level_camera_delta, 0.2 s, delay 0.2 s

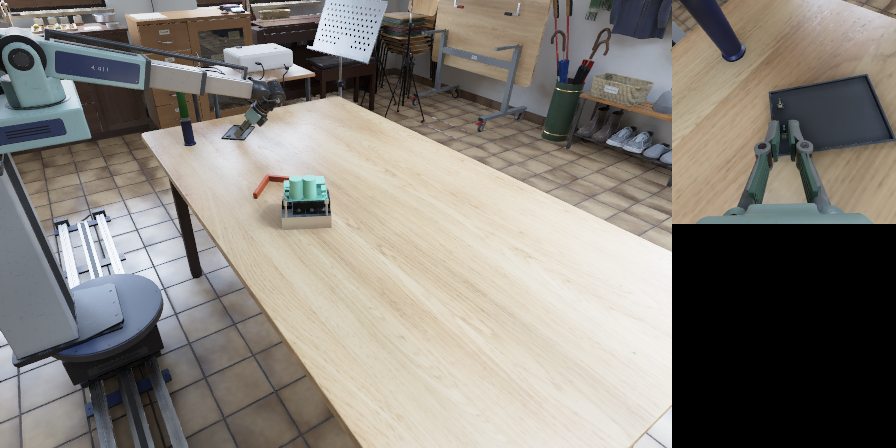R -383 643 1639, -68 73 8, 23 11 97, 11. Base. Camera 1428, 0 55 84, 100 -1 0

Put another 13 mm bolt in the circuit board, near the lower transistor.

R501490500500500500497
